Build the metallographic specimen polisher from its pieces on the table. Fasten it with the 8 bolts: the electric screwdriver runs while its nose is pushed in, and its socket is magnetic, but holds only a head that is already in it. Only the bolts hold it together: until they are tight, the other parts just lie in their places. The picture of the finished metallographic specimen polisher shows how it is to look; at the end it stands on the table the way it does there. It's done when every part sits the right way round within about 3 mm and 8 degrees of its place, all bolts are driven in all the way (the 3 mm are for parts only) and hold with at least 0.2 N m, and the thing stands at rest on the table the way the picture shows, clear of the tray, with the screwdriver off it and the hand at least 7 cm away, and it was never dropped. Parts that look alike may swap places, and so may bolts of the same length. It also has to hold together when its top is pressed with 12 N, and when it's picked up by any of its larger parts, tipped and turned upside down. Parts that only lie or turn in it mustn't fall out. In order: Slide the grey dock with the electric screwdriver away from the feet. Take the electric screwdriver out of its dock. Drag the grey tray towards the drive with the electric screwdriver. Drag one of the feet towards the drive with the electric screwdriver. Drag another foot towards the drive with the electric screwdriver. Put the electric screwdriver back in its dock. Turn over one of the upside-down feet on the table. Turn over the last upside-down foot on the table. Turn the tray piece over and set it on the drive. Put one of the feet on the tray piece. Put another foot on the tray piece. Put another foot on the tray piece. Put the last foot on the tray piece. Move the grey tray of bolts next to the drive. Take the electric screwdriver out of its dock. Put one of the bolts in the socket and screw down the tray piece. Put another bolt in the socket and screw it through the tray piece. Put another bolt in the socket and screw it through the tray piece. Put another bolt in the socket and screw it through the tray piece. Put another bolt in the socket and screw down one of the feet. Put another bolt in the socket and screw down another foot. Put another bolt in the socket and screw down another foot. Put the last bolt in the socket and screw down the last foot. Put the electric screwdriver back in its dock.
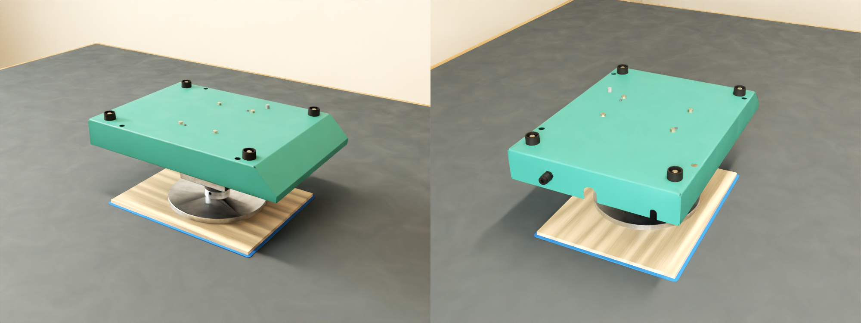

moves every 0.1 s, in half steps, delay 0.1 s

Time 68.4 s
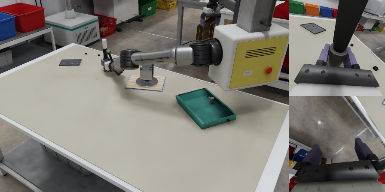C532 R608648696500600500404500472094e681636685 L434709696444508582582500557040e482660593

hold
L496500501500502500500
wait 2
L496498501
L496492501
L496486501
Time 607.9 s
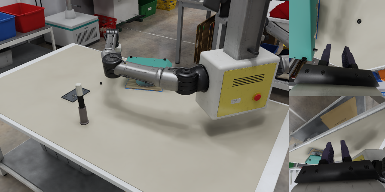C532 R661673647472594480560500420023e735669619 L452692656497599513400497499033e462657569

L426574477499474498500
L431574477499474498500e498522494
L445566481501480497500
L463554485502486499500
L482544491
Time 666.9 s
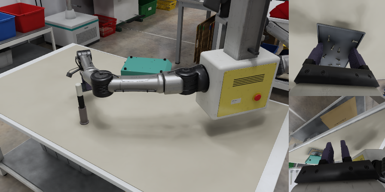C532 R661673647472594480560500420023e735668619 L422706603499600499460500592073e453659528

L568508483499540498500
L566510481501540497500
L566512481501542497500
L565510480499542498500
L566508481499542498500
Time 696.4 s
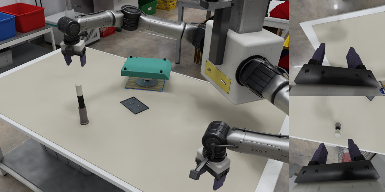C532 R423643548502599512598500479060e483604595 L552683410500600500442500582062e627625379

R503542501502524499500
R501556502502530499491
R501562502500532500500
R503558501500534500500
R504558501500534500500
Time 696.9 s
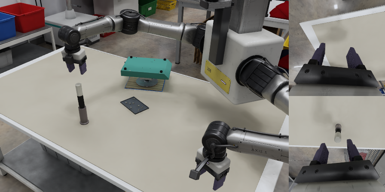C532 R423655548505599512591500459054e482610596 L552683410500600499442500582062e627625379

R504560499500530500493e497524503
R503560497500522500500
R502560495500512500496
R501560497
R502558499500500500497
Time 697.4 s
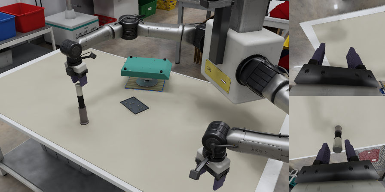C532 R424670548508599511579500439043e481617596 L552683410500600499442500582062e627625379

R502550499
R500538500
R500526500
R499518503
R499510503e500498500
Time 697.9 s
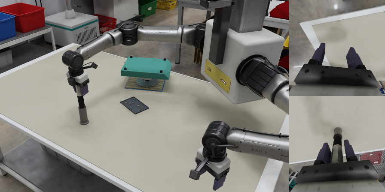C532 R424682548508599511579500439040e481624596 L552683410500600499442500582062e627625379

R499504503500500500503 Le500506500
Re500496500
Le502510499
hold
R502502499500500500495
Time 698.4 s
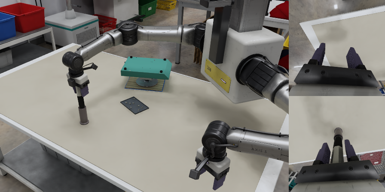C532 R424683548507599510579500439043e481624596 L552683410499600499442500582062e627624379

hold
hold
R500500500500500500505
hold
hold
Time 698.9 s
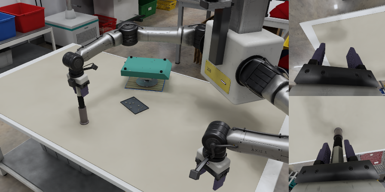C532 R424683548507599510579501439038e481624596 L552683410500600500442500582062e627626379

hold
hold
hold
hold
hold
hold
R500500500500500500462
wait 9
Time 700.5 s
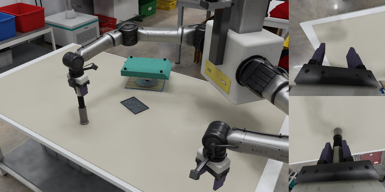C532 R424683548508599510579500439028e481624596 L552683410500600499442500582062e627626379

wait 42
R498498501
R498488501
R498472501e501478502
R498446501 Le500498500
R496426499e503462503
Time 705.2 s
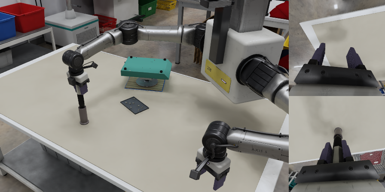C532 R424679548508599511579501439028e481623596 L552683410500600499442500582062e627625379

R499420503
R501410502
R502416499
R501414497e506456494
R499416498
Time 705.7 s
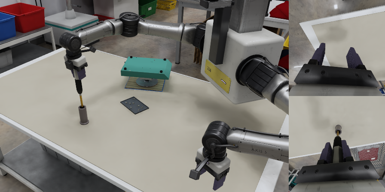C532 R424658548507599510579500439028e482613597 L552683410500600500442500582062e627625379

R499424498
R497440499
R497460499
R498482501
hold
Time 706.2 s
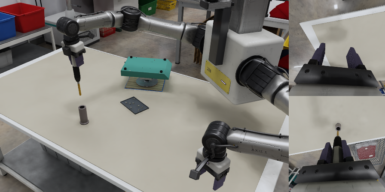C532 R424643548507599510579500439028e483605595 L552683410500600499442500582062e627626379

hold
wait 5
R500494500e501490502 L500496500
R500486500 L500488500
R500482500e500482500 L498486501e500486500
R499488498 L498492501
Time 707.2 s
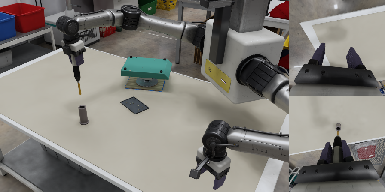C532 R424642548507599511579501439028e483603595 L552682410500600499442500582062e627624379

hold
hold
L500498500
hold
R498498501
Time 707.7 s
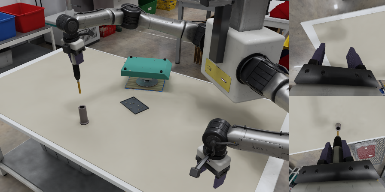C532 R424641548507599510579500439028e483602594 L552681410500600499442500582062e627623379

hold
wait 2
B498499495
B494496484
B489491468
B483486454
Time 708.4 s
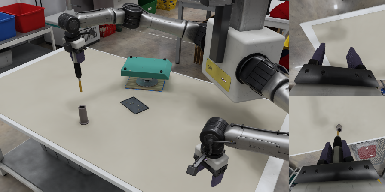C532 R425641554508599510577500437028e485602597 L550680412500600499445500583062e625623380

B479482442
B477478434
B476476428
B477474426
B479473427
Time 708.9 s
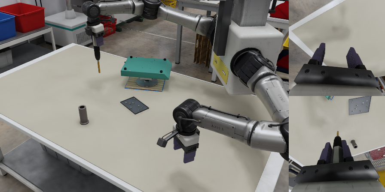C532 R444641607510599508561501421028e510602633 L533681441500600500465500594062e601623390

B481474432
B485476440
B490480451
B493486464
B496492479
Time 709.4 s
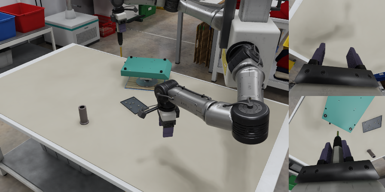C532 R471641656511599506542501409028e543602667 L520681474500600500487500599062e574623410

hold
hold
hold
hold
hold
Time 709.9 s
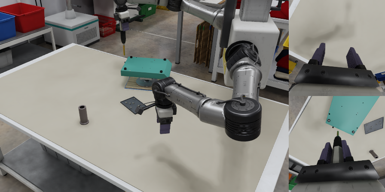C532 R473641659512599506540500408028e548602671 L519680476499600500489500599062e570623413

hold
hold
hold
hold
hold
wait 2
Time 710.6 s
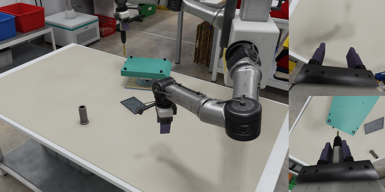C532 R474641659512599506540500408028e548602671 L519681476499600500489500599062e570623414

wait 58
R503498497500498500500 L498500505500500500514
R511498490500494500500 L493502517498502501500
R523496479498486501500 L487506534498504501532
R534496463498478501500 L479512556496506501500e426474532
R544498449498472501500e525494529 L473514575496506501500e406482545
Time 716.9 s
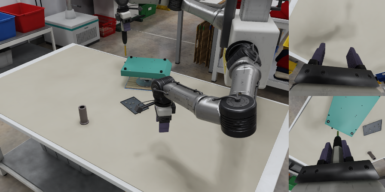C532 R476641657511599506544500410028e550602673 L518681480499600499491501600062e565620415

R555500439498466501500 L469516587496506501500
R563496432496462501500 L466520598496504501500
R564502429497462499500e520494516 L465520601496502501500
R560498430500464500500 L466512598497498503500e402484589
R555498439500468500500 L468512598497496503500
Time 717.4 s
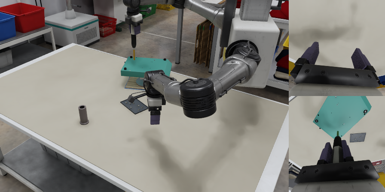C532 R491641641508599507569500428028e556600680 L509686503498600494494505600094e537616432

R545496453500476500500 L468512598498494505500
R533502472500484500500 L466516598498490505500e430500598
R519500483500490500500 L466516598498488505500
R508500493 L463518600499486504500
R501496497500498500500 L463518602502484506500
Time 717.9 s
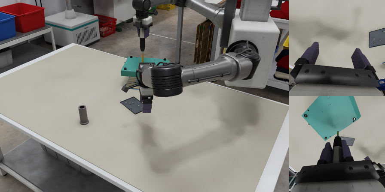C532 R502641630506599510582500443028e558599682 L501690528495599491487509599094e517614458

L466518598502480506500e461512600
L470518595502478506500
R500500500 L467516594502476506500
L467514594503474508500
L467514594503470508500
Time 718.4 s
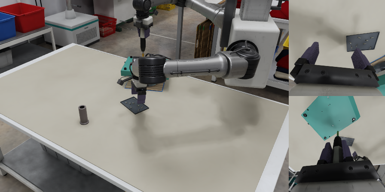C532 R502641630506599510583500444028e558599682 L492694554492599490468507595094e507618484

L468514591505470507500e492518592
L472512584504472505500
L476510570504474505500
L481508549504482505500
L489506529503490503500
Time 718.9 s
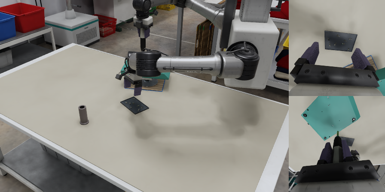C532 R502641630506599510583500444028e558599681 L484698577490599490445502583094e505624506

L496502512
hold
hold
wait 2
L498500501500498500500
hold
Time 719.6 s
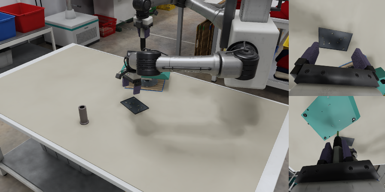C532 R502641630506599510583500444028e558599681 L483699581489599491441501581094e505625510

L500500500500500500500
hold
hold
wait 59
L500500500500500500460
L505506502503494501460
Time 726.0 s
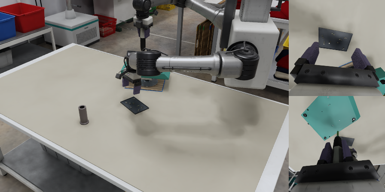C532 R502641630506599510583500444028e558599681 L482699581489599491441501581094e505625510

L511516507503484501460
L516522509505468502500
L517524511508450504460e501512508
Re500496500 L514524510512432504460
L509522507512416504460
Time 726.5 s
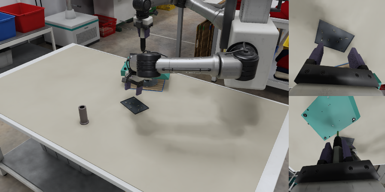C532 R502641630506599510583500444028e558600681 L486704583489599493420495560066e505628511

L505518507512406504460
L501520504511404502460
L500516500513402502500
L497516499511402502500
L497514497510402503500e502516495
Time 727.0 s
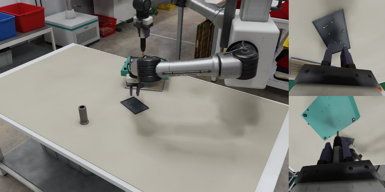C532 R502641630506599510583500444028e558599682 L487709584491599495403490478021e505633511

L498512494511402502500
L499512490511402502500
L500512487510400503500e501514485
L502510487509402501500
L504508488509404501500
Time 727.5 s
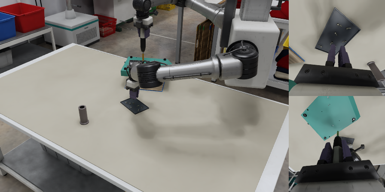C532 R502641630506599510583500444028e558599682 L486712582493600496458493410012e506638509

L506508487509412501500e500512483
L506510487506424500500
L505514490504440501500
L504520492504458501500
L501528497502476499500
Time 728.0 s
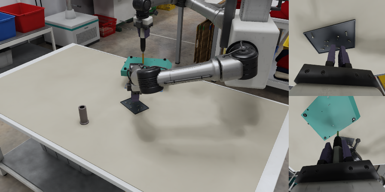C532 R502641630506599510583500444028e558599682 L488715579494600497525499403012e506641505

L500532500500490500500
L499522503
hold
hold
hold
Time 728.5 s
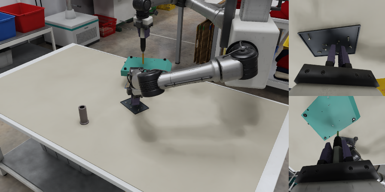C532 R502641630506599510583500444028e558599682 L488720578494600497532499405012e507645505

hold
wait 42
L500504500499502504500
L500508500498504511500
L500512500496506514500e499494509
L498514501496506514500
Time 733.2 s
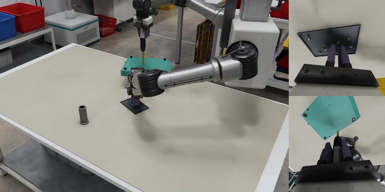C532 R502641630506599510583500444028e558599682 L488721578490599497530500405012e507645505

L496514501496504512500
L497512499
L497510499
L497508499
L498506501
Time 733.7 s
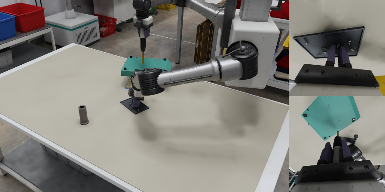C532 R502641630506599510583500444028e558599682 L487724578483598494527499404012e507646507

hold
L498504501501500502500
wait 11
L498502501
hold
L498502501500500500494
hold
hold
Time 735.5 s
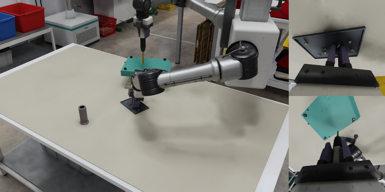C532 R502641630506599510583500444028e558599682 L487724578482598495527500404012e507646507

hold
L500502500
L500502500500500500497
hold
hold
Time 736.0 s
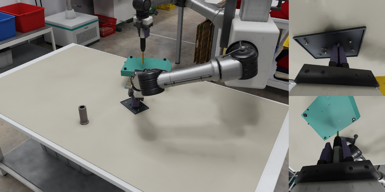C532 R502641630506599510583500444028e558599682 L487724579482598495527500404002e507646507

L499502498498500501514
L500500500500500500504
hold
hold
hold
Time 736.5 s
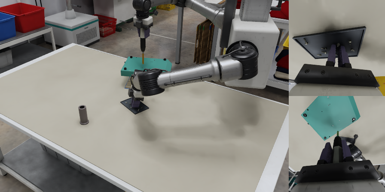C532 R502641630506599510583500444028e558599682 L487724578482598495527500404015e507646507

hold
hold
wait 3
L500500500
L502500499498500501500
hold
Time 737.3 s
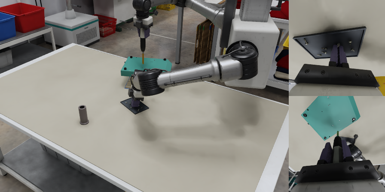C532 R502641630506599510583500444028e558599682 L487724579482598495527500404002e507646507

hold
hold
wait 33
L500494500
L500486500
L502488499
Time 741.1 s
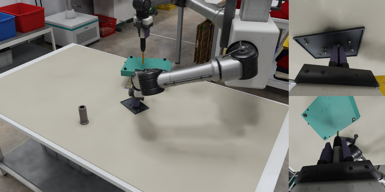C532 R502641630506599510583500444028e558599682 L487723579482598494527499404002e507646507

L504498501
L506508500
L504510501
L500508500
L498504501500500500510
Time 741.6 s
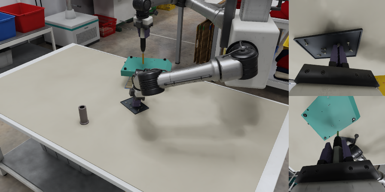C532 R502641630506599510583500444028e558599682 L488724579482598494527499404002e507646507

hold
hold
hold
hold
hold
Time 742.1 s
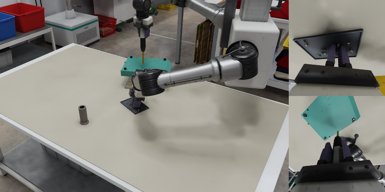C532 R502641630506599510583500444028e558599682 L488724579482598494527499404012e507646507

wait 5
L500500500502500495500
L500500500504500488500
L498502501505500483500
L498504501505500483500
hold
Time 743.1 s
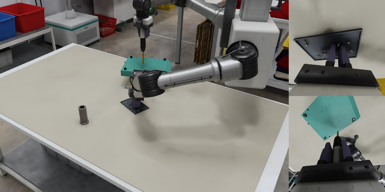C532 R502641630506599510583500444028e558599682 L488724579489599497527500404012e508647506

L500500500501500496500
hold
hold
L500500500500500500494
hold
hold
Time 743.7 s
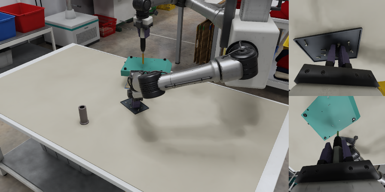C532 R502641630506599510583500444028e558599682 L488724579494600498527500404012e508648506

hold
hold
hold
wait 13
L501500502500500500497
hold
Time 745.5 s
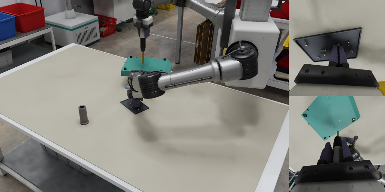C532 R502641630506599510583500444028e558599682 L488724579494600498527500404003e508648506

hold
L498500501500500500509
hold
L500500500500500500497
hold
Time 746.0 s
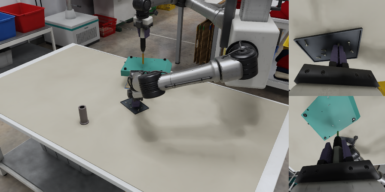C532 R502641630506599510583500444028e558599682 L488724579494600498527499404002e508648506

hold
L499500498500500500509
hold
L500500500500500500497
hold
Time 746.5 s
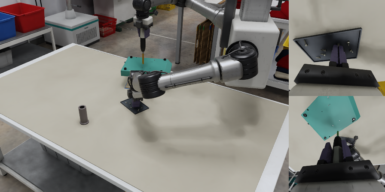C532 R502641630506599510583500444028e558599682 L488724579494600498527499404001e508648506

hold
L498500501500500500509
hold
hold
hold
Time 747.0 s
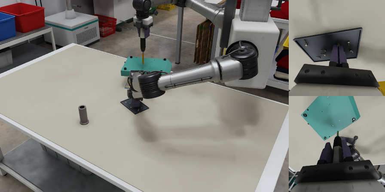C532 R502641630506599510583500444028e558599682 L488724579494600498527499404001e508648506

hold
hold
hold
hold
hold
hold
hold
L500500500500500500509
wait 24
L500498500
L500486500
L498470501
L496456501499508504500e492466494
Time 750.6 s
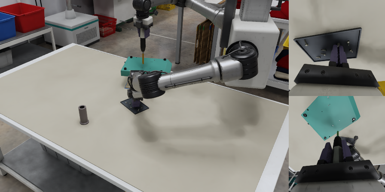C532 R502641630506599510583500444028e558599682 L488723579494600498527499404002e508647505

L496450501498518507500
L497462503495530510500
L498480507494540513500
L498486511490556520500
L497486516488570525500e496468518
